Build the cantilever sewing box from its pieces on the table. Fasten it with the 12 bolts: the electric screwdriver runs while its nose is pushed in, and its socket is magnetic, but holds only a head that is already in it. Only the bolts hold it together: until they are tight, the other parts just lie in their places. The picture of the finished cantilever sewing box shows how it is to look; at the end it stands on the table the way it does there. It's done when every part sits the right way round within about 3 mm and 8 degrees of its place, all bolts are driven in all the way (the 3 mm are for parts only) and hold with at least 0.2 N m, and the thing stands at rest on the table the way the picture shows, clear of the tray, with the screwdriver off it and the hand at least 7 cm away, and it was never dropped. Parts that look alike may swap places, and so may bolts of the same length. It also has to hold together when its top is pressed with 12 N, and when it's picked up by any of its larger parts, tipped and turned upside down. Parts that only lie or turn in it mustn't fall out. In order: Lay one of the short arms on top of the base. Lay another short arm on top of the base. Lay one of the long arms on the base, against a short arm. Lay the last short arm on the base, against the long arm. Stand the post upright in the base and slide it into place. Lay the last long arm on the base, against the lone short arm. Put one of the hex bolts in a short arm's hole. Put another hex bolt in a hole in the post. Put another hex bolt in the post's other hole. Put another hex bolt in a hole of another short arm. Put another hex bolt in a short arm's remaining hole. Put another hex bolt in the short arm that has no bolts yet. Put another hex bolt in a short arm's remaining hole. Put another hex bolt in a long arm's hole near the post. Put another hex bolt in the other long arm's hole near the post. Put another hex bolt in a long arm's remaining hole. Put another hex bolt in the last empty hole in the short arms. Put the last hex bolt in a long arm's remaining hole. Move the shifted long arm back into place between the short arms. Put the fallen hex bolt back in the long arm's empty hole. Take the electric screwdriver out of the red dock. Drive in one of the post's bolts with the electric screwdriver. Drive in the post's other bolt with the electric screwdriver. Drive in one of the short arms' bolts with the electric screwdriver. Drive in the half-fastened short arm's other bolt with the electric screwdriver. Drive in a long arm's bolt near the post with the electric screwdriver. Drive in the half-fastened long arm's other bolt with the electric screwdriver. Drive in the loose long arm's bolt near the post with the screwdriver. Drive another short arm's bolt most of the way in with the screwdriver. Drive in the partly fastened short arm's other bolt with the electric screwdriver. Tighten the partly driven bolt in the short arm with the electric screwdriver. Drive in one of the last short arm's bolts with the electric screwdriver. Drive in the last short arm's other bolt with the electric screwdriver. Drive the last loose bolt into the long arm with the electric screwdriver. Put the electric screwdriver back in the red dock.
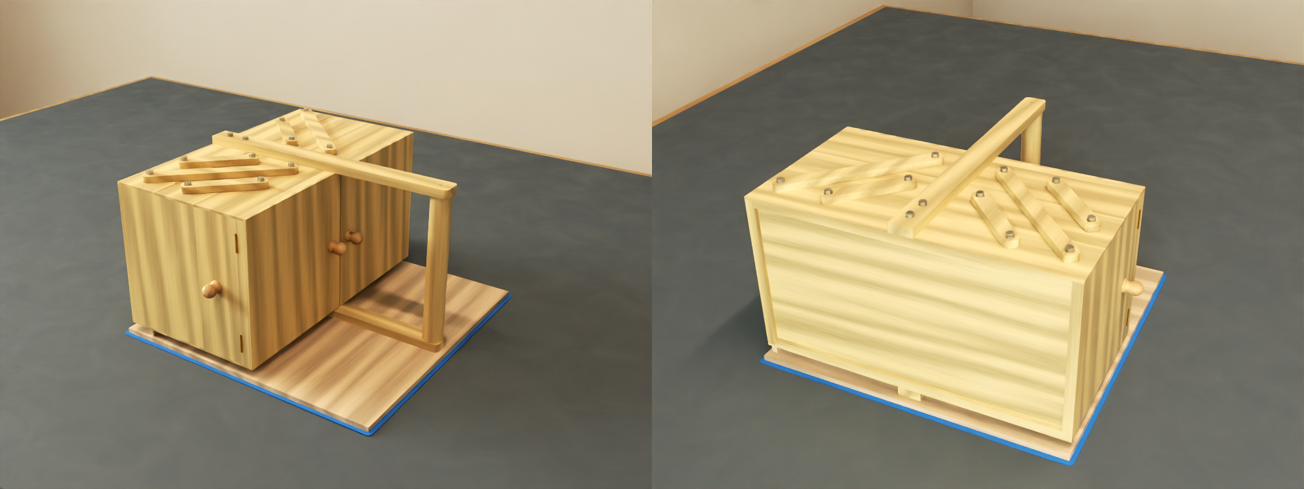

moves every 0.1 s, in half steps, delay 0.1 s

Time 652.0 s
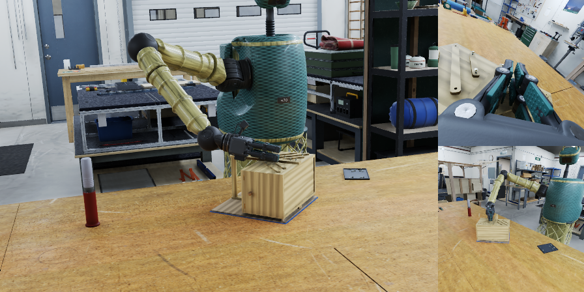C513 R543606679593519468470489405006e429519768

hold
R504502503
R504500503
hold
R502500502
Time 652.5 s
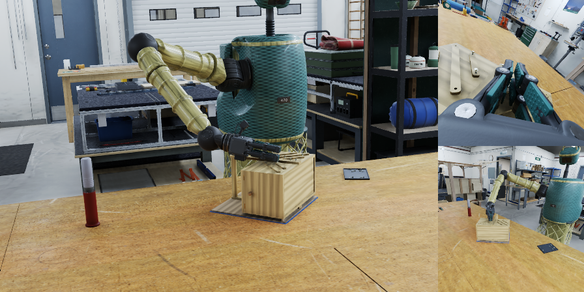C513 R543606679593519468470489405006e429519768

hold
R500500502
hold
R498502500
R500500500
hold
R502502500
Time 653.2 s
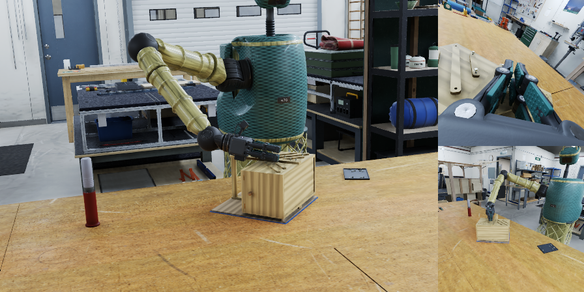C513 R543606679593519469470489405006e429519768

hold
R502500500
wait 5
Re574428473
hold
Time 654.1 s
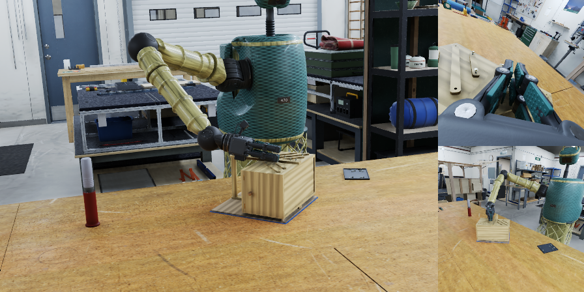C513 R543606679593519469470489405006e429518768

R504500501502500502500
hold
hold
hold
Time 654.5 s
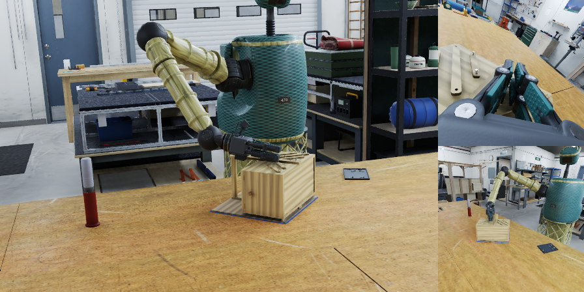C513 R543606679593519469470490405006e438509764

hold
hold
hold
hold
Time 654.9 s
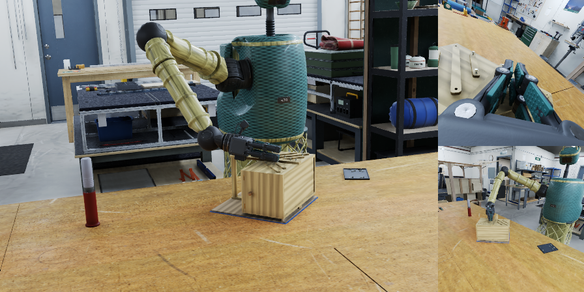C513 R543606679593519469470490405006e438509764

hold
hold
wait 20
R502500500500500500515
R502500500500500500507
